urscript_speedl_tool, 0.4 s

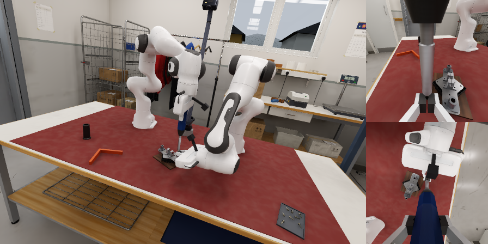R 36 261 778, 0 100 0, -31 0 -95, 34. L 44 452 774, -85 18 50, 51 0 86, 3. Camera 576, 5 35 94, 99 -13 0

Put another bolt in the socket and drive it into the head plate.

speedl(in_tool([0.001, 0.000, 0.012, 0.00, 0.00, 0.00]), a=5) # right
rq_move(178) # right
speedl(in_tool([0.000, 0.000, -0.001, 0.00, 0.00, 0.00]), a=5) # left
rq_move(255) # left
